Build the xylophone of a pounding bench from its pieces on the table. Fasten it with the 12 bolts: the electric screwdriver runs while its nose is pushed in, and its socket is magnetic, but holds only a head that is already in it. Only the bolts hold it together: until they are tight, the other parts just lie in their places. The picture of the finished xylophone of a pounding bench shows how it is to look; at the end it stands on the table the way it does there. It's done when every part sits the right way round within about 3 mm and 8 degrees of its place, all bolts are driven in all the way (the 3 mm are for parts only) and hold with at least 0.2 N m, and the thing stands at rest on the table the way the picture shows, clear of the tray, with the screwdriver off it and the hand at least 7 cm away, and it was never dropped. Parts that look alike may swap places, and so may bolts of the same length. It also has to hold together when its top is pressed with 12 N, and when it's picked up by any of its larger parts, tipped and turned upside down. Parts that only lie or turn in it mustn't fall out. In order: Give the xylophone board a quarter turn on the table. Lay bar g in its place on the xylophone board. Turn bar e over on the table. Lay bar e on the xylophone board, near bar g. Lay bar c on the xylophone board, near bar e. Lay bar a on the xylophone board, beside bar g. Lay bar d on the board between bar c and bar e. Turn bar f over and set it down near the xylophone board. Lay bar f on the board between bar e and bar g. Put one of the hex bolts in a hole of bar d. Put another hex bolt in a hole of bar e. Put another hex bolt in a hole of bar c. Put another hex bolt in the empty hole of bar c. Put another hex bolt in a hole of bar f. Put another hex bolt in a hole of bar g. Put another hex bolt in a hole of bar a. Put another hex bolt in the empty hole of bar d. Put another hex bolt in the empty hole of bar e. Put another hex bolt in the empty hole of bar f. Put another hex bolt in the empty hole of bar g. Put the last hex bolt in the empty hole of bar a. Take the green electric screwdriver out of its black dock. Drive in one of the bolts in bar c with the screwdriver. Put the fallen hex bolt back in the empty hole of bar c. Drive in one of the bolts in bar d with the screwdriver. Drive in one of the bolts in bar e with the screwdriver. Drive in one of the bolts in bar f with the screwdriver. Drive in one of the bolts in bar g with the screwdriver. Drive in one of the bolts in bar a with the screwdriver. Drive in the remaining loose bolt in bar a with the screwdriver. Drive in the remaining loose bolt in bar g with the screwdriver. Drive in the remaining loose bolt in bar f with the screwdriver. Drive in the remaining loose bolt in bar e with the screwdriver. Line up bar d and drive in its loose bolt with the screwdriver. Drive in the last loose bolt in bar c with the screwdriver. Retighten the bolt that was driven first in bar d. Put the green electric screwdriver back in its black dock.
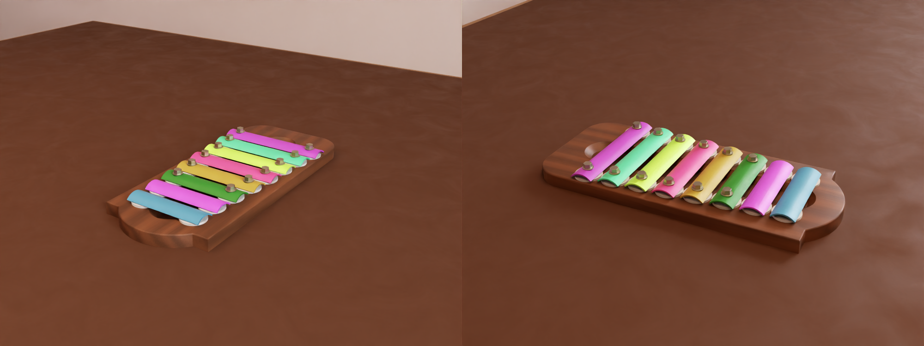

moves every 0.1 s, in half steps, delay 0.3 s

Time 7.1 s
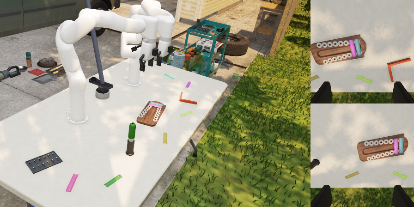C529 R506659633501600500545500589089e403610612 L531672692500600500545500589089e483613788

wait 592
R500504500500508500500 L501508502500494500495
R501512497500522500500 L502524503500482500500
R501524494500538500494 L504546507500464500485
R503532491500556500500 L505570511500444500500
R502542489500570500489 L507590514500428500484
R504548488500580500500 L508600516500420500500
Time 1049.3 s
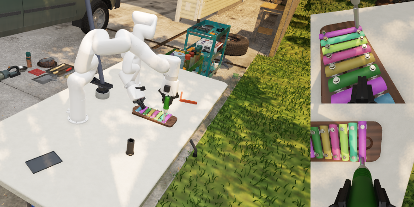C529 R544710630500600501591501458035e444618612 L509741659558557442429499429000e489615740

hold
hold
hold
hold
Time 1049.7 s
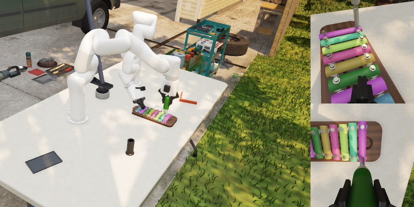C529 R544710630500600501591501458035e443618612 L509741659558557442429499429000e489615740

hold
hold
hold
hold
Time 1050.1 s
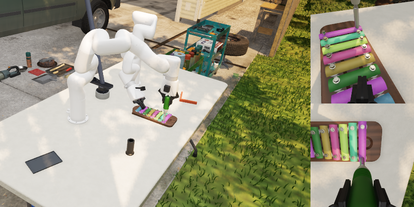C529 R544710630500600501591501458035e443618612 L509741659558557442429499429000e489615740

hold
hold
hold
hold
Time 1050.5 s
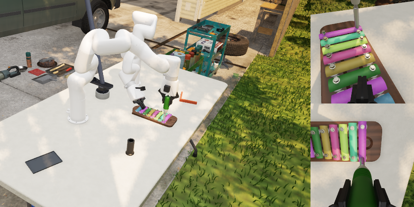C529 R544710630500600501591501458035e443618612 L509741659558557442429499429000e489615740

hold
hold
hold
hold
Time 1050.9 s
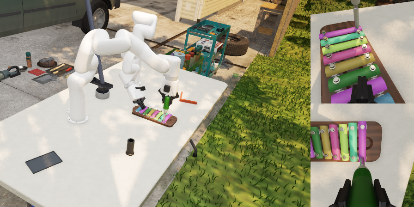C529 R544710630500600501591501458035e443618612 L509741659558557442429499429000e489615740

hold
hold
hold
hold
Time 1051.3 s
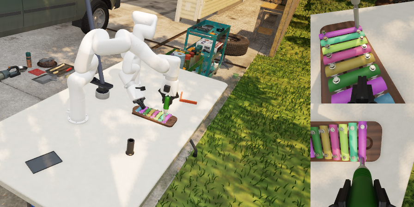C529 R544710630500600501591501458035e443618612 L509741659558557442429499429000e489615740

hold
hold
hold
hold
